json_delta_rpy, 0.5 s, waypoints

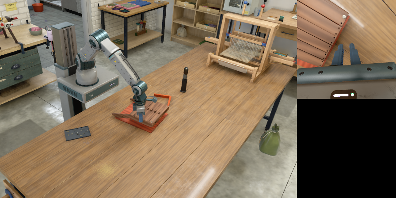R 608 -58 863, 3 5 -100, 68 -74 -2, 14. Base. Camera 1400 -1061 1863, -50 67 -55, 79 62 4

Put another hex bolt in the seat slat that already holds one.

{"arm": {"position": {"x": -142.9, "y": -126.3, "z": -22.7}, "rotation": {"roll": -19.0, "pitch": 24.3, "yaw": -3.1}, "grip": 0.09}}
